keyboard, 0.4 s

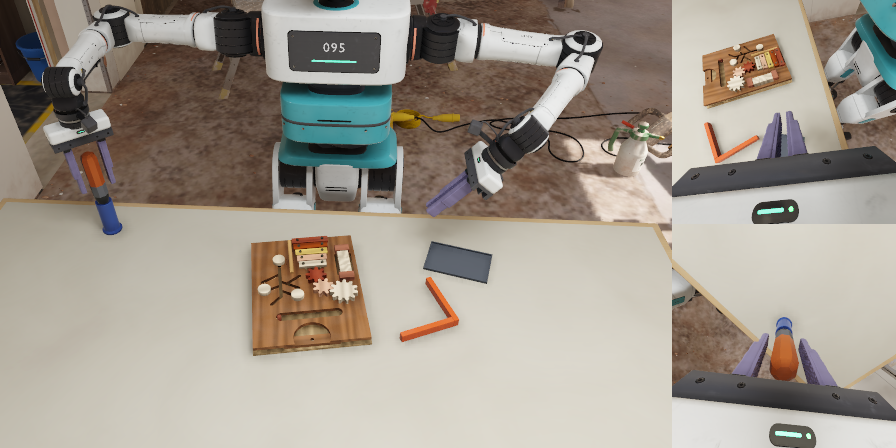R -561 828 1096, 1 100 1, -82 1 -57, 56. L 219 826 1002, -64 77 4, 6 0 100, 10. Base. Camera 975, 0 66 75, 100 0 0

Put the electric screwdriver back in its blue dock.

R> r50 w1
